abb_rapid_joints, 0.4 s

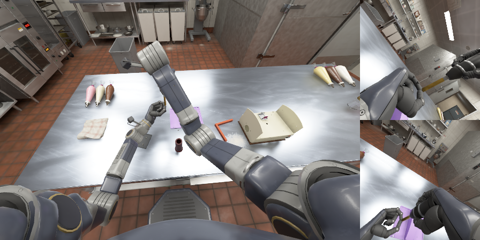R joints -29 61 -10 78 -19 -106 35, 570 41 311, 7 1 -100, 98 -16 7, 26, tips 14 27 124, 23 68 125, 7 69 125, -10 43 56, -22 42 51. L joints 39 17 -54 71 136 -35 -25, 574 35 182, 19 -96 21, -98 -20 -1, 0, tips 17 -41 107, 19 -53 108, 6 -45 63, -10 -43 56, -22 -42 51. Torso joints 582. Base. Camera 108 -4 674, 59 -4 -80, -7 -100 0
T_ROB_R: MoveAbsJ [-28.5,60.6,-10.4,77.7,-18.9,-105.9,35.4], vmax, fine, tool0;
T_ROB_R: g_MoveTo 26.4;
T_ROB_R: Set_thumb [13.6,27.3,123.5];
T_ROB_R: Set_index [23.4,68.0,124.7];
T_ROB_R: Set_middle [6.5,69.2,124.6];
T_ROB_R: Set_ring [-10.1,43.1,55.7];
T_ROB_R: Set_little [-21.8,41.8,51.0];
T_ROB_L: MoveAbsJ [39.4,16.8,-54.2,70.9,135.8,-34.7,-24.9], vmax, fine, tool0;
T_ROB_L: g_MoveTo 0.0;
T_ROB_L: Set_thumb [17.1,-40.9,106.7];
T_ROB_L: Set_index [18.9,-52.7,108.1];
T_ROB_L: Set_middle [6.5,-44.9,62.9];
T_ROB_L: Set_ring [-10.2,-43.3,56.2];
T_ROB_L: Set_little [-21.9,-42.0,51.2];
Set_torso [581.6];
Set_base [0.0,0.0,0.0];

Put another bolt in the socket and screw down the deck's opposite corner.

T_ROB_R: MoveAbsJ [-28.5,60.4,-10.5,77.8,-18.9,-105.8,35.5], vmax, fine, tool0;
T_ROB_R: g_MoveTo 11.6;
T_ROB_R: Set_thumb [18.2,56.2,112.5];
T_ROB_R: Set_index [21.3,53.2,120.0];
T_ROB_R: Set_middle [6.4,55.0,119.4];
T_ROB_R: Set_ring [-10.6,42.6,56.3];
T_ROB_R: Set_little [-21.4,42.0,51.4];
T_ROB_L: MoveAbsJ [39.4,16.8,-54.3,71.1,135.6,-34.4,-24.7], vmax, fine, tool0;
T_ROB_L: Set_thumb [19.4,-54.0,98.4];
T_ROB_L: Set_index [22.1,-39.8,98.9];
T_ROB_L: Set_middle [6.4,-45.1,63.5];
T_ROB_L: Set_ring [-10.3,-43.5,56.0];
T_ROB_L: Set_little [-21.5,-42.1,51.2];
